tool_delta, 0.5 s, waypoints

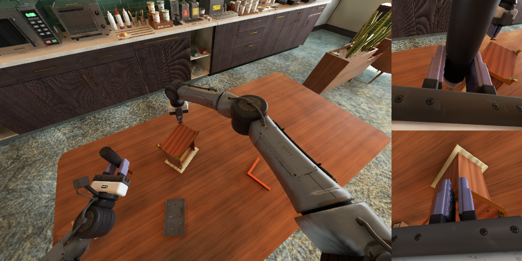R -88 541 484, 0 100 -1, 98 0 20, 9. L -273 451 184, 5 1 100, 100 0 -5, 30. Base. Head -27 54. Camera 760, 0 81 59, 100 0 0

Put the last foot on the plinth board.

R500500501500500500497 L501500500499500500470 B500500500 E500500
